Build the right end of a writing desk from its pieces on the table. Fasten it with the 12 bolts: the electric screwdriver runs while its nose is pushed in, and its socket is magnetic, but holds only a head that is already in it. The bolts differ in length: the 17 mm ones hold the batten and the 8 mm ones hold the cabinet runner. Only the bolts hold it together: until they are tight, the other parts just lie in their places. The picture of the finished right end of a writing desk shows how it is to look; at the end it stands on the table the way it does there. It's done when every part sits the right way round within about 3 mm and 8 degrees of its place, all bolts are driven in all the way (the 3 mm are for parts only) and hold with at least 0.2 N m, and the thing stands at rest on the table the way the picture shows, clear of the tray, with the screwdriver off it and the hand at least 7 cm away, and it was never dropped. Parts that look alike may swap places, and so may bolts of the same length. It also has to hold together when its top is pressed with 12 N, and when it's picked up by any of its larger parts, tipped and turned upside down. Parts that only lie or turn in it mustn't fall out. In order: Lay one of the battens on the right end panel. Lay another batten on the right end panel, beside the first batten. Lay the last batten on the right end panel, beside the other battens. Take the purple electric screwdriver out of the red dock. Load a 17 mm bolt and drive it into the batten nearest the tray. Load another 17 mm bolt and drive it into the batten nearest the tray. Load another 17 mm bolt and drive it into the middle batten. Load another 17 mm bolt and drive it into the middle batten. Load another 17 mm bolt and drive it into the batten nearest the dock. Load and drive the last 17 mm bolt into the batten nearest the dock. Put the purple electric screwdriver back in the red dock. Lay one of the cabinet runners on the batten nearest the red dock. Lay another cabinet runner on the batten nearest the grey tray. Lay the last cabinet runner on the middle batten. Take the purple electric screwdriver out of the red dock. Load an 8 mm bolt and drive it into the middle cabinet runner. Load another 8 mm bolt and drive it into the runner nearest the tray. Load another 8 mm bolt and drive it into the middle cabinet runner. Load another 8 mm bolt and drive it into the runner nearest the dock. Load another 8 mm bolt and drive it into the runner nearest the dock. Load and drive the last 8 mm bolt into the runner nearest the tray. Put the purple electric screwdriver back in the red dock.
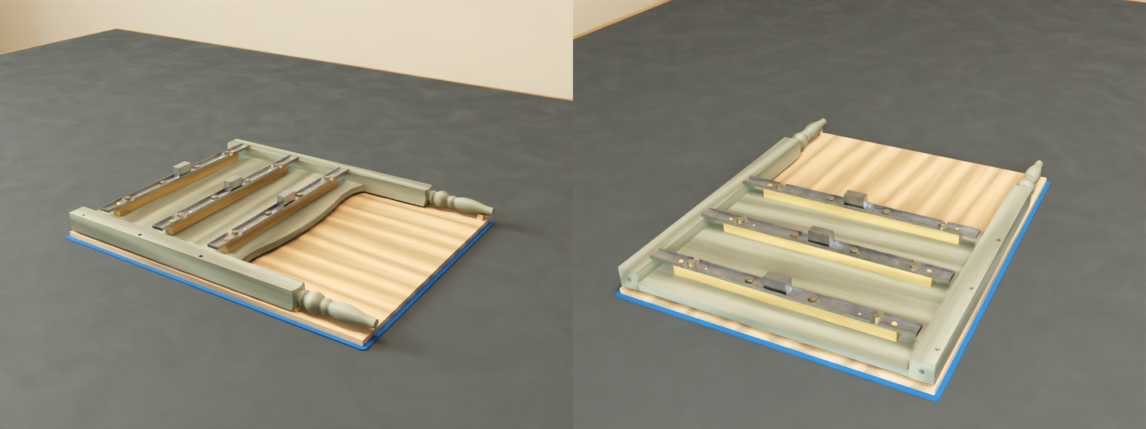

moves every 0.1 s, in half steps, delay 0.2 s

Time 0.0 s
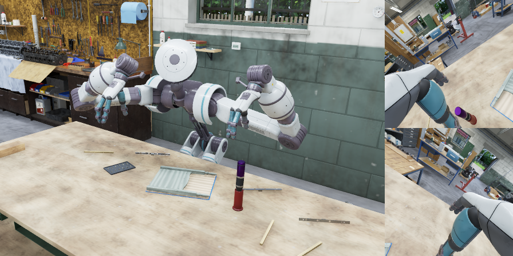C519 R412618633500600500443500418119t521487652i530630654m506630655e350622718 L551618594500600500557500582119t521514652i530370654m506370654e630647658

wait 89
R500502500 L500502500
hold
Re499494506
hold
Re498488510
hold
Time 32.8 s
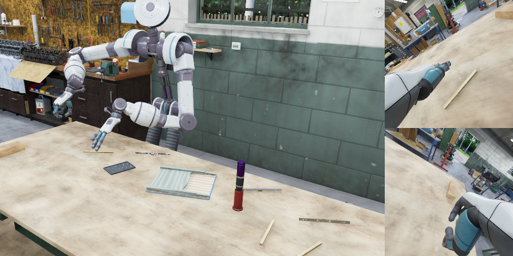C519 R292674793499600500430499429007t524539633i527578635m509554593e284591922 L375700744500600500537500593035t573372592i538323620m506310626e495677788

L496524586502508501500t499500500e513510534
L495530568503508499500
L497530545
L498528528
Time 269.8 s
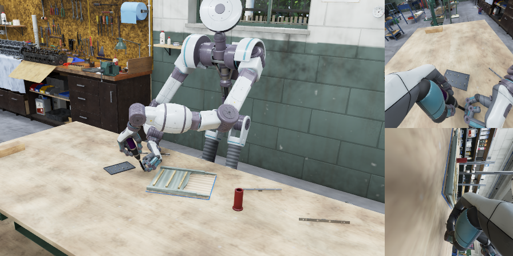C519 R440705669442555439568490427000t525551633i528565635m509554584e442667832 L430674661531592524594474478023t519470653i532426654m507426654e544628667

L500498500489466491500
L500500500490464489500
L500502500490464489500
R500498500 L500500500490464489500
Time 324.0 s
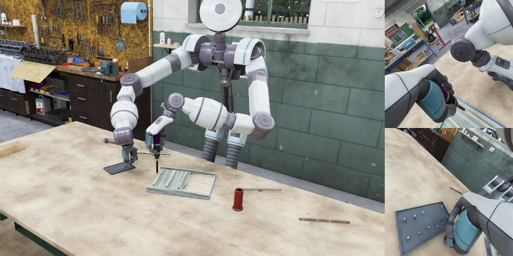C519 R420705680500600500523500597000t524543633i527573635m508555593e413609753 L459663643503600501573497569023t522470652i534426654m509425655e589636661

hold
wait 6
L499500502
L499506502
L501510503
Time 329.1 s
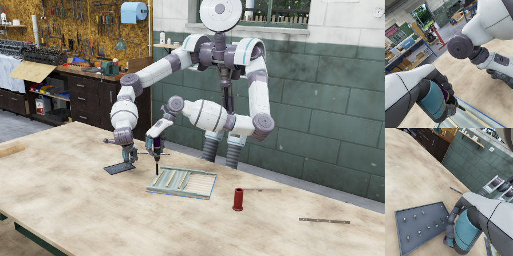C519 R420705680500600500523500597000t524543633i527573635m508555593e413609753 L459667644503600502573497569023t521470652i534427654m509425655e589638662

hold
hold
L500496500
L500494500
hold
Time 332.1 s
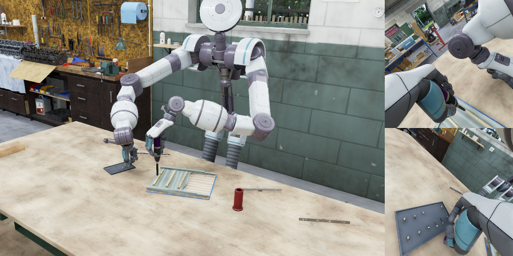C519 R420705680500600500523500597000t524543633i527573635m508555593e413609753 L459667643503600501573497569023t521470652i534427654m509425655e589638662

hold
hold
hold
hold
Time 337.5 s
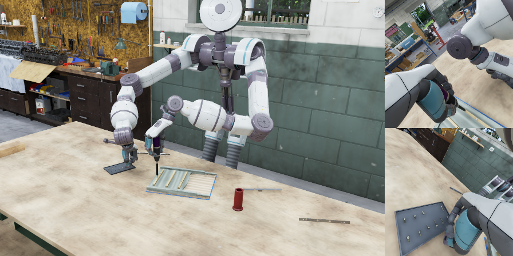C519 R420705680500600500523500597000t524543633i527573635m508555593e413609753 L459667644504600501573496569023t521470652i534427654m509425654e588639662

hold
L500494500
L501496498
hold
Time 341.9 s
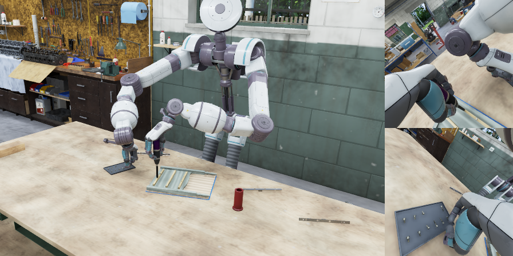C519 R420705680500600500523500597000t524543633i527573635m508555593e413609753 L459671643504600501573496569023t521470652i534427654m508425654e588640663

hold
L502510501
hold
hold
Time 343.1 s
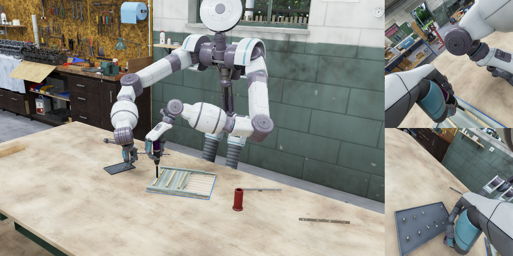C519 R420705680500600500523500597000t524543633i527573635m508555593e413609753 L459671643504600501573496569023t521470652i534427654m508425654e588640663

L502510501
hold
Lt502464488
hold
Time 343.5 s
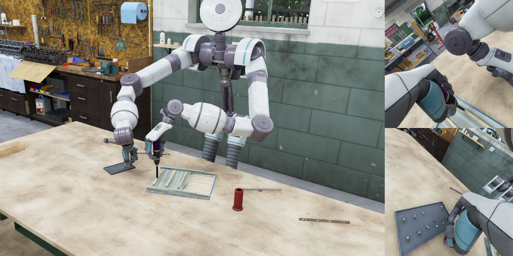C519 R420705680500600500523500597000t524543633i527573635m508555593e413609753 L459671643504600501573496569023t521470652i534427654m508425654e588640664

L500510500
hold
hold
hold
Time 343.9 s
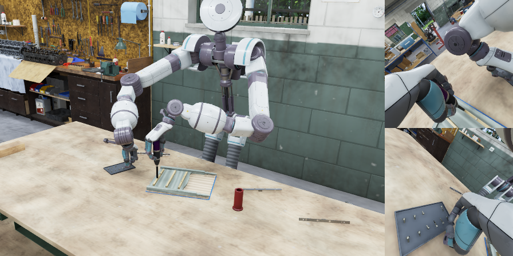C519 R420705680500600500523500597000t524543633i527573635m508555593e413609753 L459671643504600501573496569023t521470652i534427654m508425654e588640664

L502510501
hold
hold
L500510500
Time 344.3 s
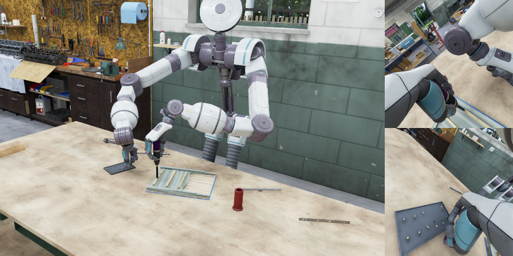C519 R420705680500600500523500597000t524543633i527573635m508555593e413609753 L459672643504600501573496569023t521470652i534427654m508425654e588640664

hold
hold
L502510501
hold
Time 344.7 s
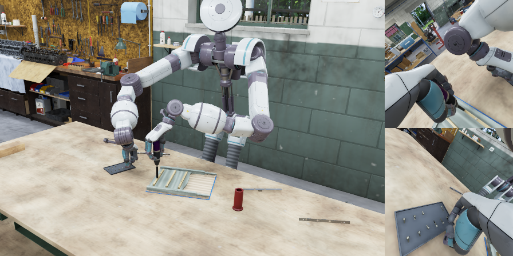C519 R420705680500600500523500597000t524543633i527573635m508555593e413609753 L459672643504600501573496569023t521470652i534427654m508425654e588641664

hold
L500510500
hold
hold
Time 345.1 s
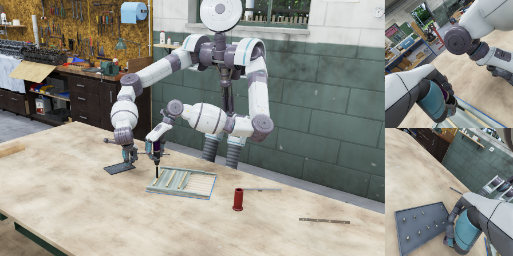C519 R420705680500600500523500597000t524543633i527573635m508555593e413609753 L459672643504600501573496569023t521470652i534427654m508425654e589641664

L502510501
hold
hold
L500510500
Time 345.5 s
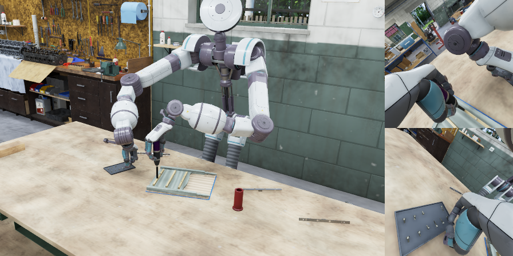C519 R420705680500600500523500597000t524543633i527573635m508555593e413609753 L459672643504600501573496569023t521470652i534427654m508425654e588641664

Lt498464487
hold
hold
L501512503
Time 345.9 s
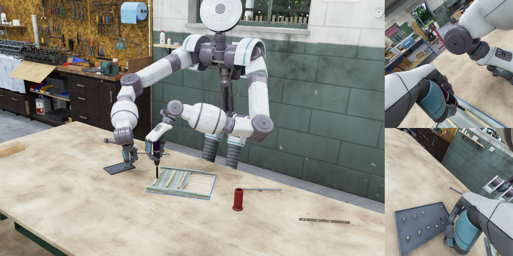C519 R420705680500600500523500597000t524543633i527573635m508555593e413609753 L459672643504600501572496569023t522470652i533427654m508426654e588641664

hold
hold
hold
hold
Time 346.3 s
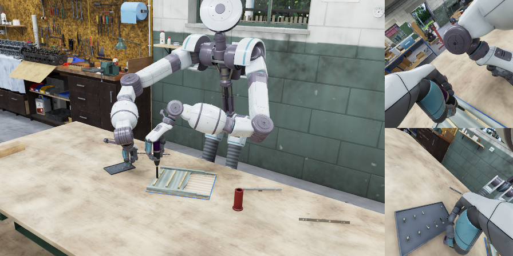C519 R420705680500600500523500597000t524543633i527573635m508555593e413609753 L459672643504600500572497569023t521470652i533427654m508426654e588641664

Le435652659
L502508501
L506510501t503462487m499518491
L507496499
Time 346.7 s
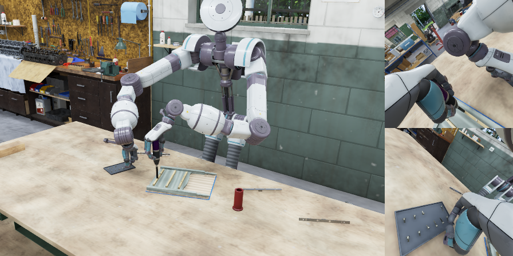C519 R420705680500600500523500597000t524543633i527573635m508555593e413609753 L457672644504600501574497568023t519471652i533428654m508426654e586647669

L502488501
L503488499
hold
L499490502500500500500
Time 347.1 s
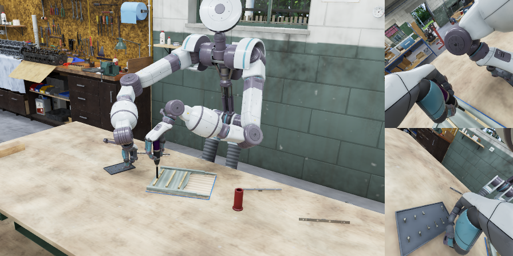C519 R420705680500600500523500597000t524543633i527573635m508555593e413609753 L459671643504600501573496569023t521470652i533427654m508426654e579659683

hold
hold
hold
hold
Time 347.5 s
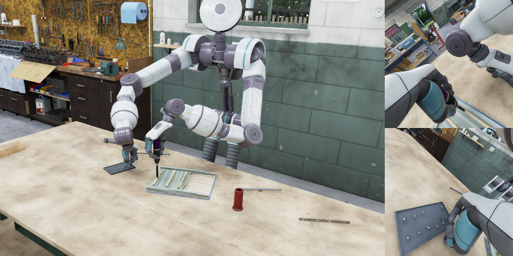C519 R420705680500600500523500597000t524543633i527573635m508555593e413609753 L458670643504600501573497569023t520470652i533427654m508426654e579659683

hold
hold
hold
hold
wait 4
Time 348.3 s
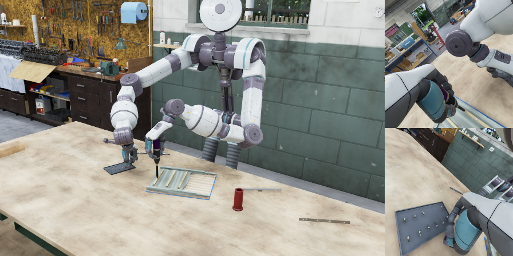C519 R420705680500600500523500597000t524543633i527573635m508555593e413609753 L458670643504600501573496569023t520470652i533427654m508426654e579659683

hold
hold
hold
hold
hold
hold
hold
hold
hold
hold
Li497515494
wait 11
R497500503500498500500t500498500i500502500
R490502508500494500500
R483506514500490500500
R478510519500486500500
R481512518500486500500
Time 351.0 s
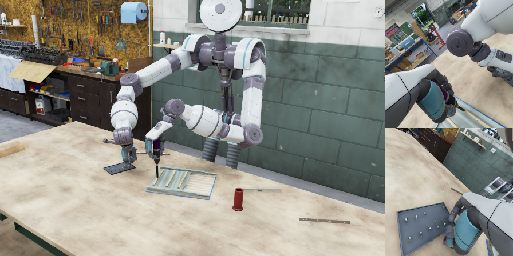C519 R418706681500600500519500598002t524542633i527575635m508555593e412609754 L459670643504600501573496569023t520470652i533427654m508426654e579659683

R488512512
R496512505
R500510500
hold
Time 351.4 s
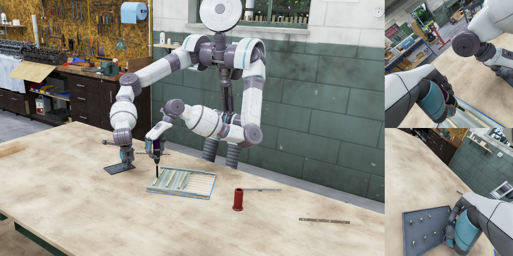C519 R415708684500600500513500599003t524542633i527575635m508555593e411609756 L458670643504600501573496569023t520470652i533427654m508426654e579659683

hold
R499500502
hold
hold
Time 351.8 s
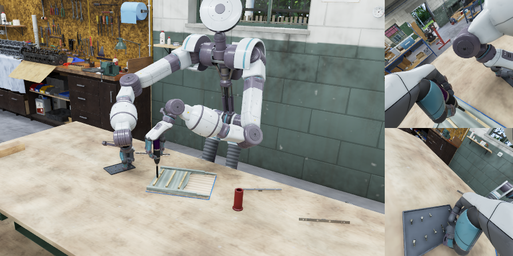C519 R415709684500600500513500599003t524542633i527575635m508555593e411610756 L459670643504600501573496569023t520470652i533427654m508426654e579659683

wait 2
R500502500t500501500i500499500
Rt500505500i500496500
Ri500495500
Ri500495500
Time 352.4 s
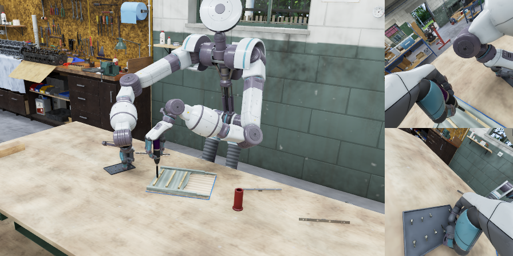C519 R415709684500600500513500599002t524542633i527574635m508555593e411610756 L459670643504600501573496569023t520470652i533427654m508426654e579659683

Rt500503500i500495500
Rt500503500i500495500
hold
Rt500503500i500498500
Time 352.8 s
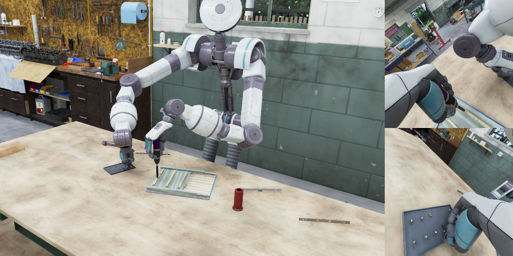C519 R415709684500600500513500599000t524548633i528567635m508555593e411610756 L459670643504600501573496569023t520470652i533427654m508426654e579659683

Rt500499500
Rt501502499i501498499m500500498
Ri501497499m500499496
Re511544518
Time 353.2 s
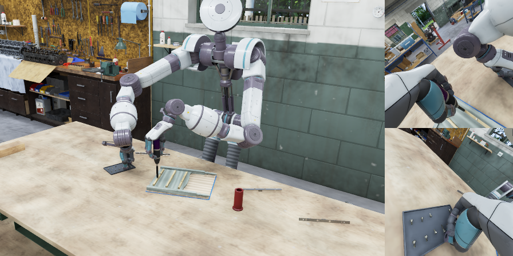C519 R415709684500600500513500599000t524548633i528566635m508555592e411610756 L459670643504600501573496569023t520470652i533427654m508426654e579659683

Rt500502499i500498499m500500496 L500496500
Rm500500496
Rm500500496
R502500501m500500496 L500496500
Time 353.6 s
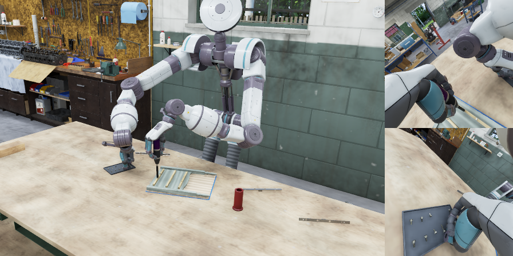C519 R415709684500600500513500599000t524549633i528565635m508554588e413615758 L459670643504600501573496569023t520470652i533427654m508426654e579659683

R503494499e493484497 L499492502
R503482499498502499500e486472498 L494480504501500498500
R503472497496508498500 L484470506503500497500
R509470495491516496500 L466464513508500493500
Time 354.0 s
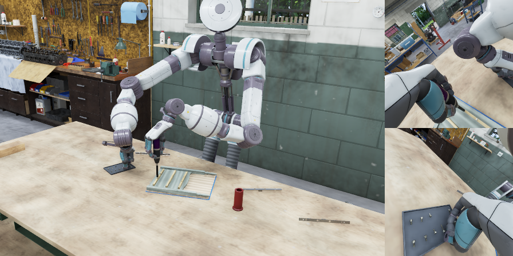C519 R415708684500600500513500599000t524549633i528565635m508554583e411612758 L458668643504600501573496569023t520470652i533427654m508426654e578658682

R513474495485526493500 L446466517513500486500
R513482495480536491500 L425472525520500480500e399444472
R514492493476544489500 L412480530523500478500e397416451
R518498495474548488500 L410490529524500476500e401400447
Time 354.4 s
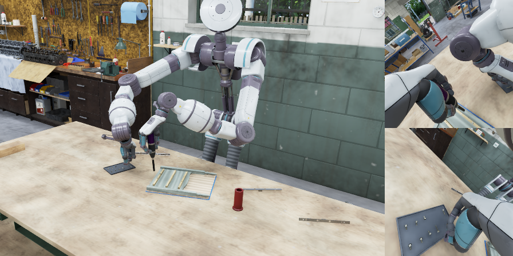C519 R418702682503599490531509595000t524549633i528565635m508554583e407611764 L448662648513599511572483568023t520470652i533427654m508426654e562651678

R520498494473548488500 L415502527523500478500e408398456
R520496494471548487500 L428510522519500482500e424418474
R520498496471548487500 L446518517514498489500e444442488
R520500496473548488500 L468524512509498495500e472470494
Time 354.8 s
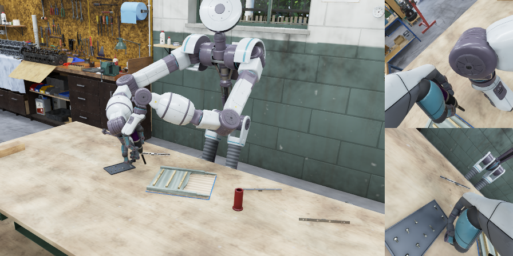C519 R422702679503595470562522575000t524549633i528565635m508554583e402615779 L431662654530592527567460563023t520470652i533427654m508426654e542631670

R519498491471548487500 L484518506
R521498492471548487500 L496510500e502496496
R522502495471548487500 Lt504463488
R523500493470548489500 L501496498500500500500
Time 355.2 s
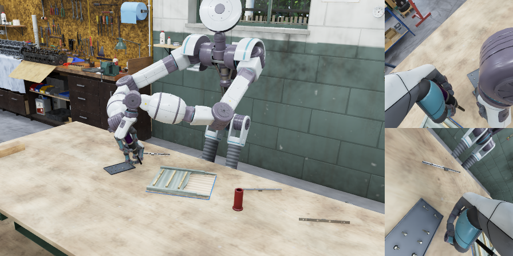C519 R426702677497588452586527544000t524549633i528565635m508554583e400620795 L426667656532590531565456561023t520470652i533427654m508426654e538627669

R523504493470548489500 L500498500
R523506493470548489500
R521508492470548489500 Lt503463487
R523508493470548489500
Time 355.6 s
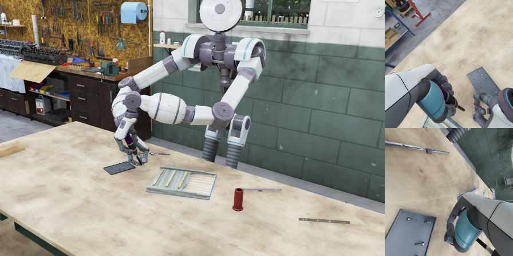C519 R430702675483578440597525506000t524549633i528565634m508554583e400625810 L426666656532590531565456561023t520470652i533427654m508426654e538627669

R524506491470548489500
R526508492472546489500i500499500 Li497516494
R526508490474544490500
R525508489474544490500
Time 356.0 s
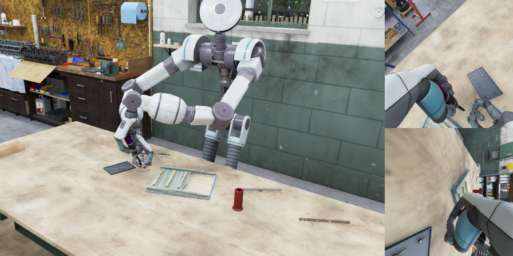C519 R434703672467568434594515468000t524549633i528565634m508554583e405633821 L426666656532590531565456561023t520470652i533427654m508426654e538627669

R522508490473544492500t500502499e598606546
R522508490475542493500
R520506489476538494500
R516508494480532495500
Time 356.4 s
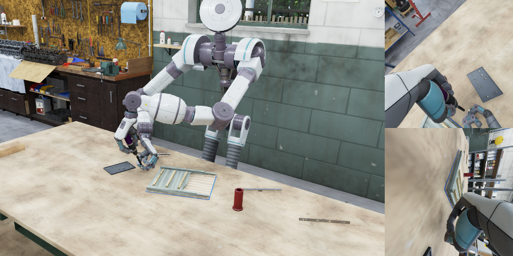C519 R438704670452560436580500440000t524549633i528565635m508554583e423653829 L426666655532590531565456561023t520470652i532427654m508426654e538626669

R508506497486524498500
R504504500491516500500
hold
hold
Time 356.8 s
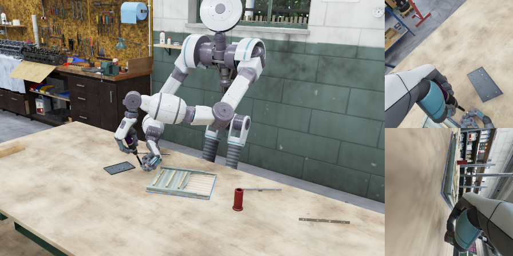C519 R440705669443556439568491428000t524549633i528565635m508554583e444669832 L426666656532590531565456561023t520470652i532427654m508426654e538626669

hold
hold
hold
hold
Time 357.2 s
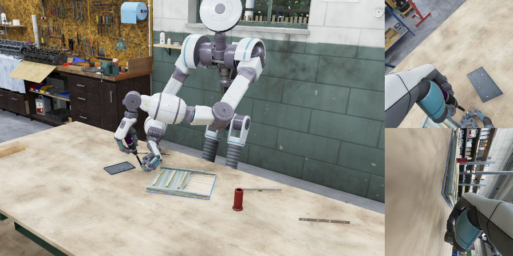C519 R440705669442555440568491427000t524549633i528565635m508554583e446670832 L426666656532590531565456561023t520470652i532427654m508426654e538626669

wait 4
L502500501
L502504505
L506512511
L508520517
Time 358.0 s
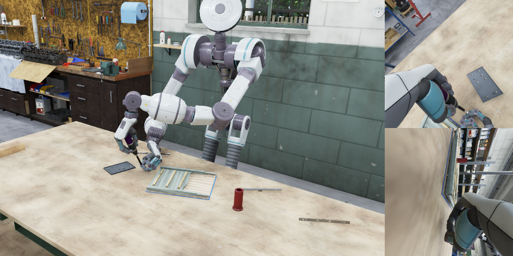C519 R440705669442555440568491427000t524549633i528565635m508554583e447670832 L426667656532590531565456561023t520470652i532427654m508426654e539627669

L510524518
L508518512
L506512507
R500498500 L503510503
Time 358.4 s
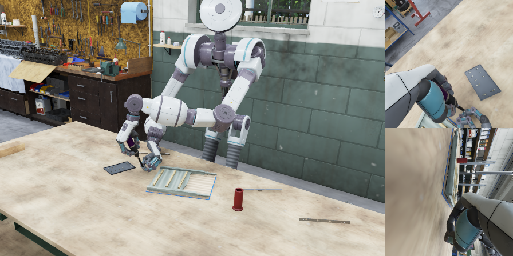C519 R440705669442555440568491427000t524549633i528565635m508554583e447670832 L428671659532590531565456561023t520470652i532427654m508426654e540630670

L503508503
L501504503
L501502503
hold
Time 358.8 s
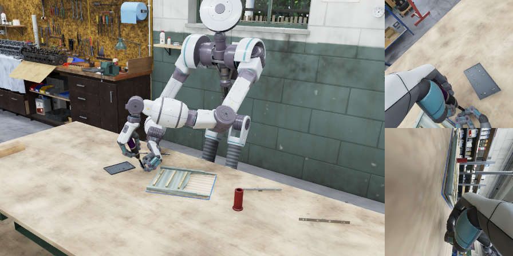C519 R440705669442555440568491427000t524549633i528565635m508554583e446670832 L429674660532590531565456561023t520470652i532427654m508426654e542631670

hold
hold
hold
hold
Ri500498499
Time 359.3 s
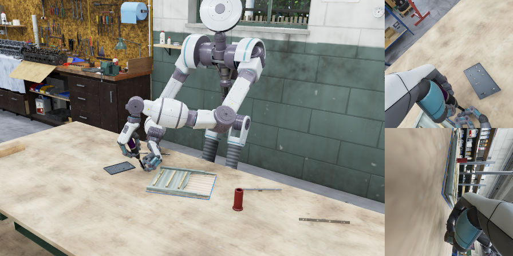C519 R440705669442555440568491427000t524549633i528565635m508554583e447670833 L429674660532590531565456561023t520470652i532427654m508426654e542632671

L500500500
L499500497503506503500
L501500498507520508500
L504498500509530509500
L505496502510534511500
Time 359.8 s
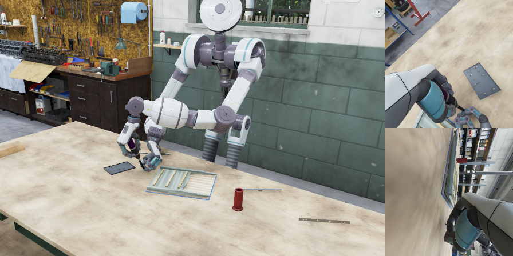C519 R440705669442555440568491427000t524549633i528565635m508554583e447670832 L428674660532590530568456558023t520470652i532427654m508426654e543632670

L504496506512534512500t502463488
L501496507513534510500
L499498506513534510500
L498498505513534510500
